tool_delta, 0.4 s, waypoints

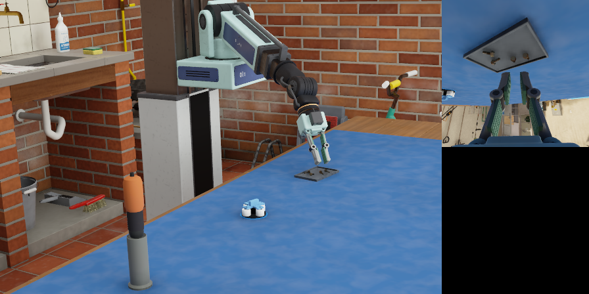R 264 569 2029, 17 80 -58, 96 0 29, 15. Base. Camera 1379, -1 25 97, 100 4 0

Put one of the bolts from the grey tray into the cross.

R517496521501500501500
